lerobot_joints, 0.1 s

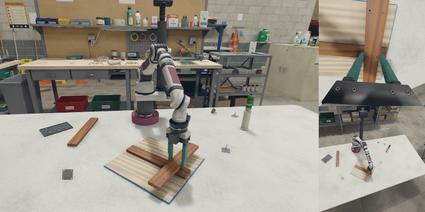R joints -10 55 72 -17 63 35, 495 91 814, -1 1 -100, 68 73 0, 46. Camera 1093 -66 1278, -92 13 -36, 13 99 2
{"j1.pos": -10.2, "j2.pos": 54.7, "j3.pos": 71.9, "j4.pos": -16.7, "j5.pos": 63.2, "j6.pos": 35.4, "grip.pos": 58}

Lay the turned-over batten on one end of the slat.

{"j1.pos": -10.2, "j2.pos": 55.6, "j3.pos": 71.6, "j4.pos": -16.6, "j5.pos": 62.1, "j6.pos": 35.8, "grip.pos": 45}
